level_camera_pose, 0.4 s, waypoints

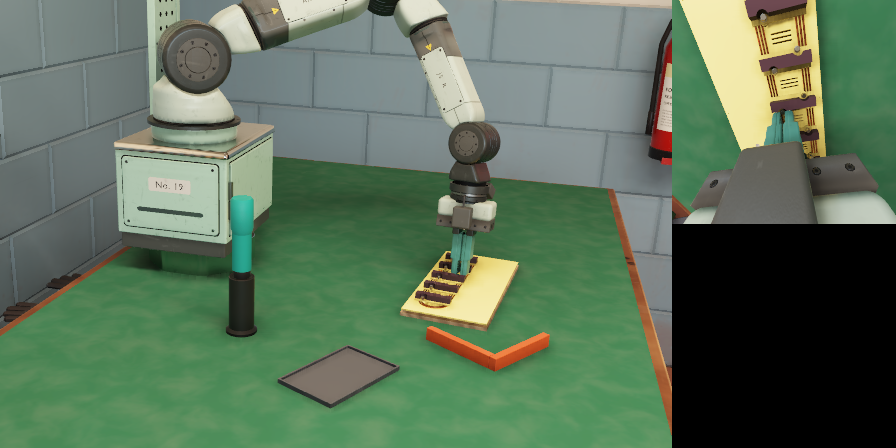R 243 520 1392, -4 99 -12, -93 0 36, 5. Camera 552, 1 31 95, 100 -4 0
R561630598496599488407500536005

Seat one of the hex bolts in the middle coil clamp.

R561630598496599487406501535007
